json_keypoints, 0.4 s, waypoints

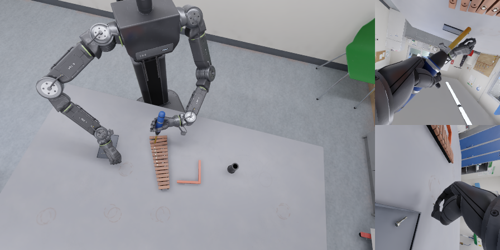R 488 -397 27, 30 -40 -87, 80 60 -1, 0, tips 15 34 90, 16 45 91, 5 37 55, -9 35 49, -18 34 45. L 462 -135 202, 46 -80 38, 76 58 30, 0, tips 14 -48 101, 18 -60 104, 4 -34 103, -10 -49 102, -23 -48 90. Base. Camera 851 -162 1137, -35 19 -92, 38 92 5
{"right": {"points": [452.3, -348.8, 130.9, 479.8, -403.4, 27.1, 495.8, -391.3, 27.0], "thumb": [15.0, 33.9, 90.0], "index": [15.8, 44.6, 91.0], "middle": [5.2, 36.7, 55.3], "ring": [-8.7, 35.1, 49.1], "little": [-17.9, 34.3, 44.6]}, "left": {"points": [407.2, -38.5, 156.2, 469.7, -129.0, 205.1, 454.4, -140.5, 199.1], "thumb": [14.4, -47.6, 100.8], "index": [18.5, -59.7, 103.6], "middle": [4.2, -33.7, 102.5], "ring": [-10.3, -49.0, 102.4], "little": [-22.5, -47.9, 89.9]}, "base": [0.0, 0.0, 0.000]}

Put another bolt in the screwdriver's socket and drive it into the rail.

{"right": {"points": [458.6, -343.9, 131.2, 503.7, -385.5, 27.6, 514.7, -368.8, 27.6], "thumb": [15.4, 36.7, 88.8], "index": [16.8, 42.1, 89.7], "middle": [5.3, 36.7, 55.9], "ring": [-8.9, 35.3, 48.8], "little": [-17.6, 34.3, 44.6]}, "left": {"points": [407.1, -38.5, 157.3, 469.7, -129.3, 205.7, 454.4, -140.8, 199.8], "thumb": [12.8, -60.0, 94.6], "index": [18.9, -56.3, 103.7], "middle": [4.2, -29.5, 100.5], "little": [-22.2, -47.5, 89.8]}, "base": [0.0, 0.1, 0.001]}
